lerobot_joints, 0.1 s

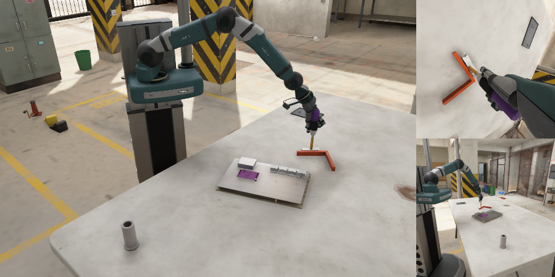R joints -65 61 77 4 -105, 394 637 144, 78 31 -54, -61 51 -60, 0, tips 71 93 78, 22 50 86, 5 41 73. Torso joints 716. Base. Camera 1520 -133 815, -85 21 -48, 26 96 -4
{"j1.pos": -65.2, "j2.pos": 61.0, "j3.pos": 76.9, "j4.pos": 4.4, "j5.pos": -104.5, "grip.pos": 0, "thumb_x.pos": 70.6, "thumb_y.pos": 93.3, "thumb_z.pos": 77.8, "index_x.pos": 21.9, "index_y.pos": 50.0, "index_z.pos": 85.8, "middle_x.pos": 4.7, "middle_y.pos": 41.2, "middle_z.pos": 72.6, "t1.pos": 716.0, "forward.pos": 0.0, "left.pos": 0.0, "turn_left.pos": 0.0}

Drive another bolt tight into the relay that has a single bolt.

{"j1.pos": -65.0, "j2.pos": 61.8, "j3.pos": 75.4, "j4.pos": 5.0, "j5.pos": -105.0, "grip.pos": 0, "thumb_x.pos": 64.5, "thumb_y.pos": 95.6, "thumb_z.pos": 79.6, "index_x.pos": 22.0, "index_y.pos": 48.3, "index_z.pos": 80.5, "middle_x.pos": 4.9, "middle_y.pos": 42.3, "middle_z.pos": 65.7, "t1.pos": 715.9, "forward.pos": 0.0, "left.pos": 0.0, "turn_left.pos": 0.0}
